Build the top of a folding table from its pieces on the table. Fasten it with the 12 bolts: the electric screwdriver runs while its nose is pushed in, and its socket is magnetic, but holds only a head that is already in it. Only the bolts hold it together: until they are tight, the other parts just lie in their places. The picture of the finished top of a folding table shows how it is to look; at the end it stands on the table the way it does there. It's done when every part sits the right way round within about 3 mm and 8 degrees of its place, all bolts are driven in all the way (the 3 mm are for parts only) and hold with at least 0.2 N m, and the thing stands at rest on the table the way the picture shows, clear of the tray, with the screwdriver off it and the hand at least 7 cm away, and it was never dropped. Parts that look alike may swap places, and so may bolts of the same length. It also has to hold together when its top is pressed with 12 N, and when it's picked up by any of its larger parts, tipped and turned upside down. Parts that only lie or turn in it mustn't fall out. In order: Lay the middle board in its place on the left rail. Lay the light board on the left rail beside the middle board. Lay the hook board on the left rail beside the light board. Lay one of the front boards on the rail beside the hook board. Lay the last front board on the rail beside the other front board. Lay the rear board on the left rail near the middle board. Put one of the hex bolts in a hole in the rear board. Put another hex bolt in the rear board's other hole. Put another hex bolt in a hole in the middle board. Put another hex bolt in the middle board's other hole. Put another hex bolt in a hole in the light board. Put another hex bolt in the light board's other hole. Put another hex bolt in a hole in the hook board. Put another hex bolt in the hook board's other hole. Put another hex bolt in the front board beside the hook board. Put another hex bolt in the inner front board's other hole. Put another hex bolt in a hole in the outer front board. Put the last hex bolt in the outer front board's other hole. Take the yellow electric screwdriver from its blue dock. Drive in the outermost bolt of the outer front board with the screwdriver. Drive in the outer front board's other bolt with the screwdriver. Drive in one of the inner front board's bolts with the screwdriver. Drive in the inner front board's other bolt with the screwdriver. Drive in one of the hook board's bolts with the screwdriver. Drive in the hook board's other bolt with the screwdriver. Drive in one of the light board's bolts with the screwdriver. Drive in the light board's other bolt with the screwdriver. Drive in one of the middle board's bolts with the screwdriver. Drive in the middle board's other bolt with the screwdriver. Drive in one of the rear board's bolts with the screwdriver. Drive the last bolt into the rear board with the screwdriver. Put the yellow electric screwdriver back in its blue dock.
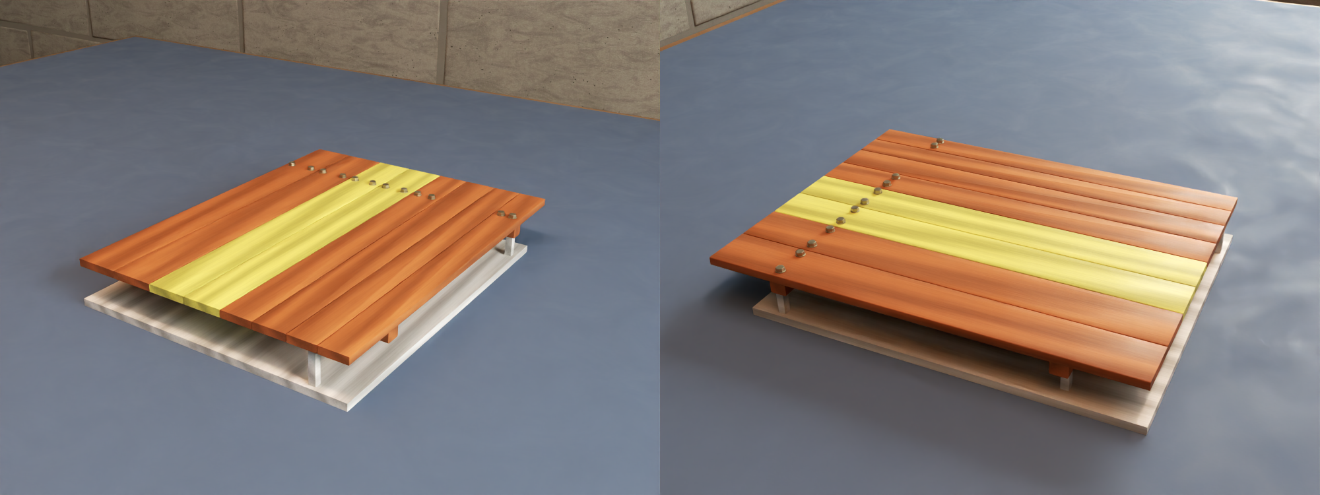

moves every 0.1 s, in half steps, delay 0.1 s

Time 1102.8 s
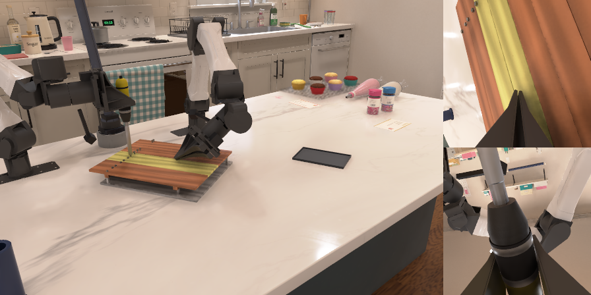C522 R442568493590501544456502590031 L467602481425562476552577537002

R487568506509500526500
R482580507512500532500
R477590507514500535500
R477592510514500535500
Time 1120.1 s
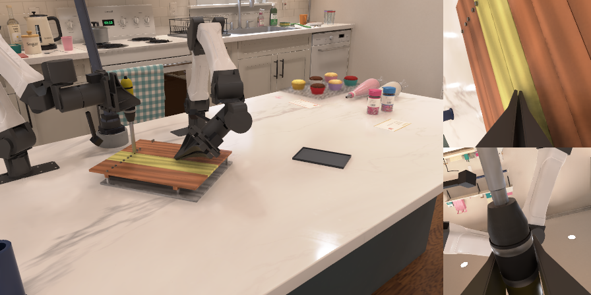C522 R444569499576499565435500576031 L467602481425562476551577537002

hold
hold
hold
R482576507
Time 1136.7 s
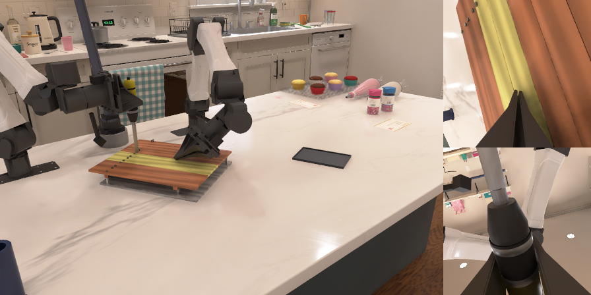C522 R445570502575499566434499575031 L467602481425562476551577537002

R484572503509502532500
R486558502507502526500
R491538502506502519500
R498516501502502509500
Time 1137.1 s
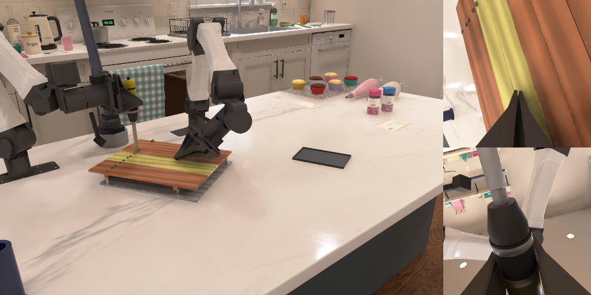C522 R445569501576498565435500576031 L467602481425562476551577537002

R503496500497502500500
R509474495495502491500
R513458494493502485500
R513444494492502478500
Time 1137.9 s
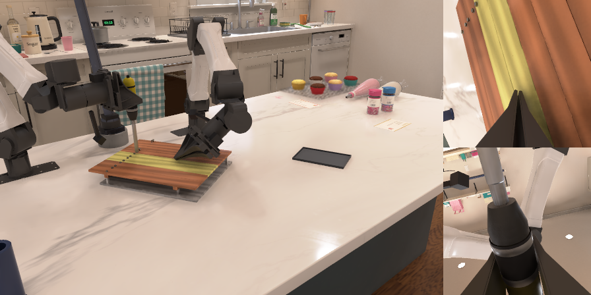C522 R445568502575498566434501575031 L467602481425561476551577537002

R509432498491502474500
R505460506495500485500
R505478512498500494500
R506484516497500497500
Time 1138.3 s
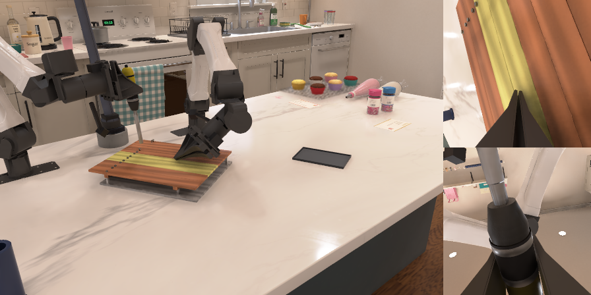C522 R446562502575495565435507576031 L467602481425561476551577537002

R507480515498500494500
R506474510498500491500
R508468506
R508466501497502487500
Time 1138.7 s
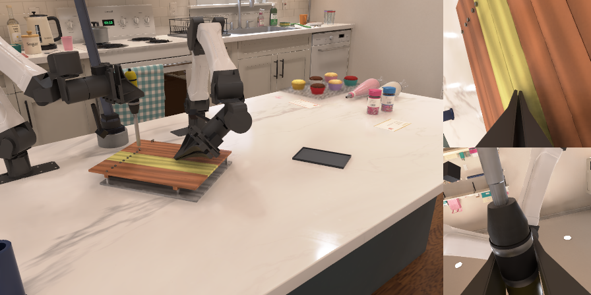C522 R446565505575499566434502575031 L467602481425561476551577537002

hold
R507464499
hold
hold
hold
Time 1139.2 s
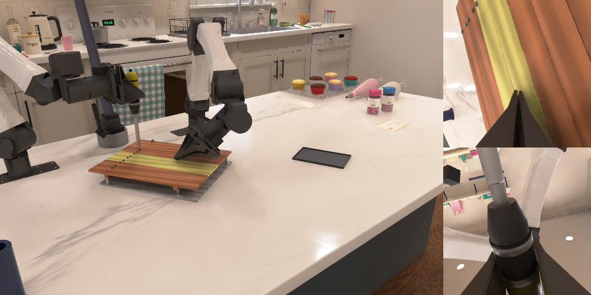C522 R446565505575500566434501575031 L467602481425561476551577537002

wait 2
R507464499
R507472499497500487500
R506480498498500489500
R507484499
R506486500498500489500
R504488499499500490500
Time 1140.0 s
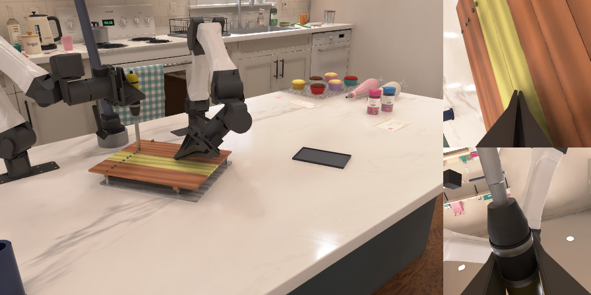C522 R446567505575500566434500575031 L467602481425561476551577537002

R503488500
R503490500498500491500
R501492502498500494500
R502494496499500496500
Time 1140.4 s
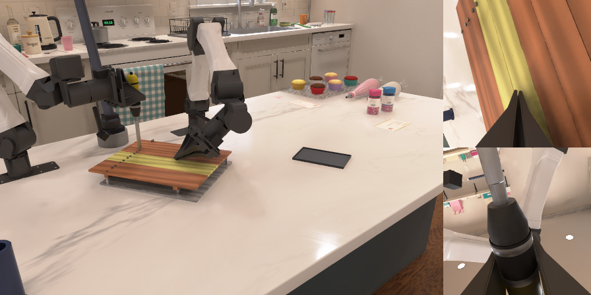C522 R446567505575499566434501575031 L467602481425561476551577537002

R503494495
R504494502
R504494505
R501494504
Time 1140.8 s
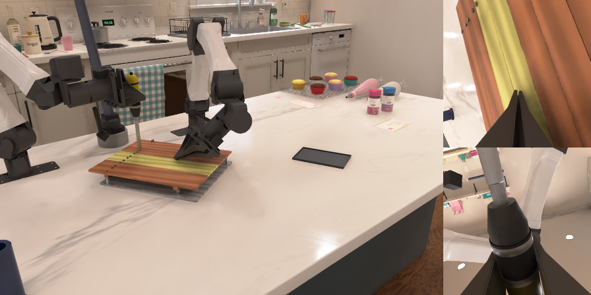C522 R446567505575499566434500575031 L467602481425561476551577537002

R497494505
R494492502
R495494497
R500494494
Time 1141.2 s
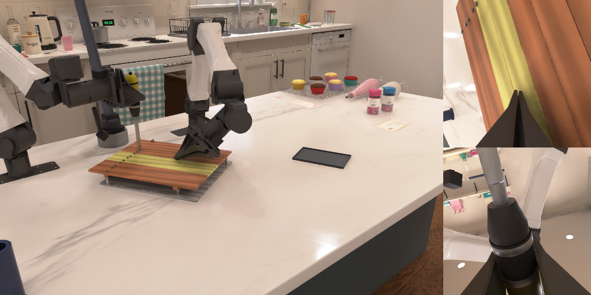C522 R446567505576499566434501576031 L467602481425561476551577537002

R505494496
R507494499499500498500
R510494502
R504494505
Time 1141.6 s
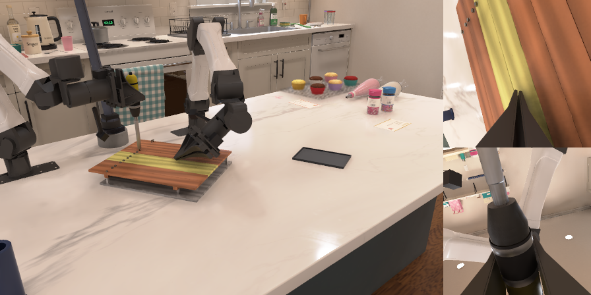C522 R446567505575499566434501575031 L467602481425561476551577537002

R500492503
R497492500
R497492497
R497492497
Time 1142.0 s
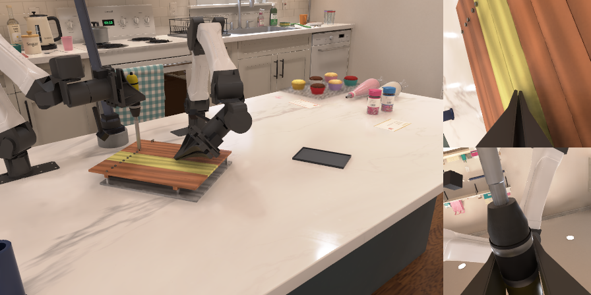C522 R446567505576499565435500576031 L467602481425561476551577537002

hold
hold
hold
hold
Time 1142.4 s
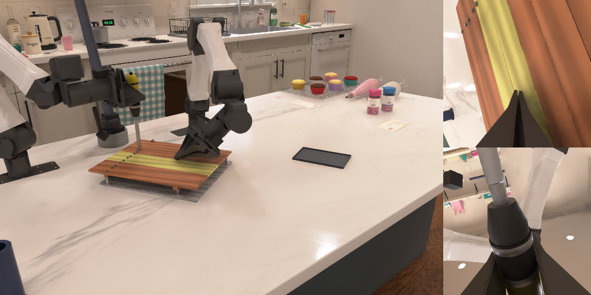C522 R446567505576499565435501576031 L467602481425561476551577537002

hold
hold
hold
hold
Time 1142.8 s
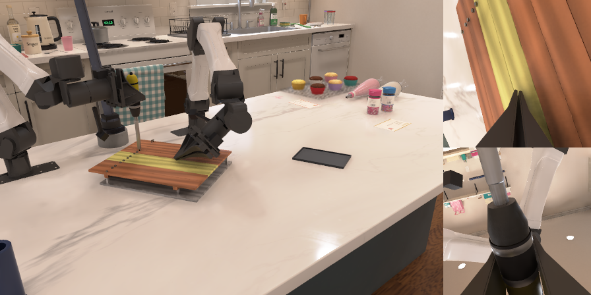C522 R446567505576499565435501576031 L467602481425561476551577537002

R499494498
R500496497
R503496497
R504496502
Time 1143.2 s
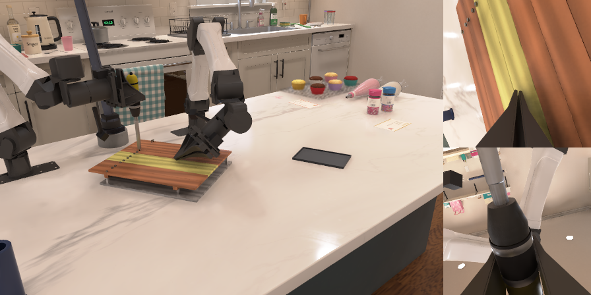C522 R446567505575499566434501575031 L467602481425561476551577537002

R501496504
R500496503
R496494501
R494496500
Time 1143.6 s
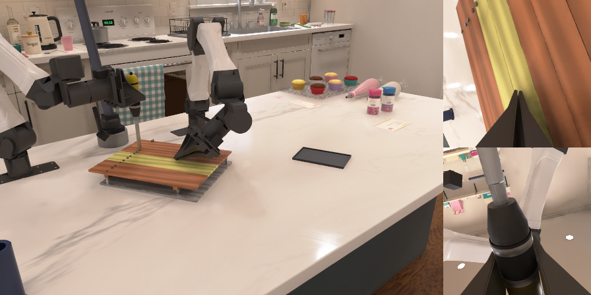C522 R446567505575499566434501575031 L467602481425561476551577537002

R497496497
R503496497
R506496498
R507496499
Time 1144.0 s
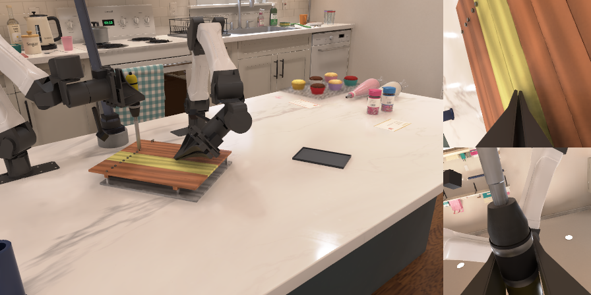C522 R446567505576499566434501576031 L467602481425561476551577537002

R504496502
R500496500
R500494500
hold
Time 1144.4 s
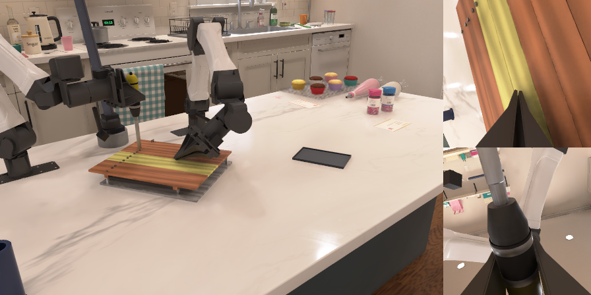C522 R446567505575499566434501575031 L467602481425561476551577537002

hold
hold
hold
hold
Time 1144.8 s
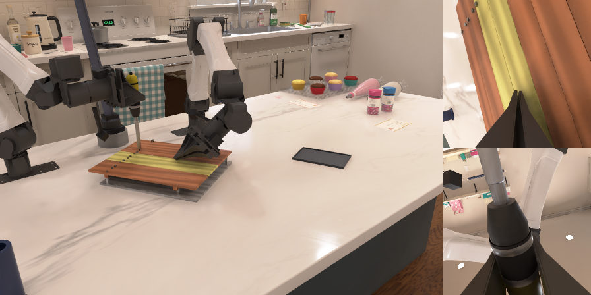C522 R446567505575499566434501575031 L467602481425561476551577537002

hold
hold
hold
hold
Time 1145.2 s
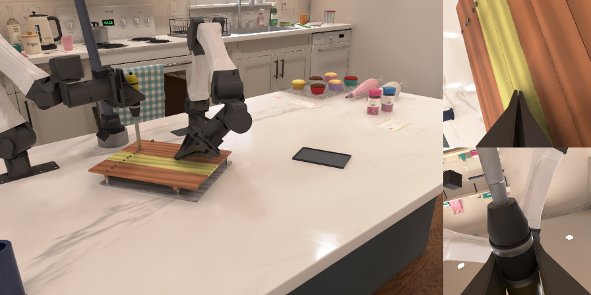C522 R446567505575499566434501575031 L467602481425561476551577537002

R500496500
R497498497500500500500
R497498497
R502500499
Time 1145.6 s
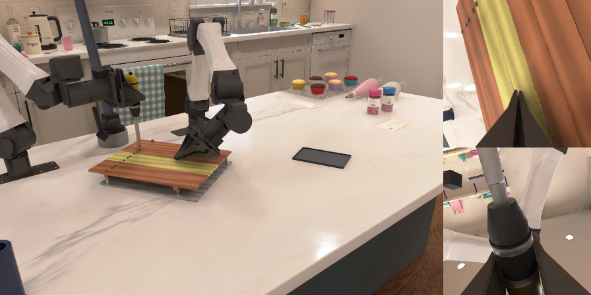C522 R446567505575499566434501575031 L467602481425561476551577537002

R504500499
R503498503
R500498503499500498500
R497498503
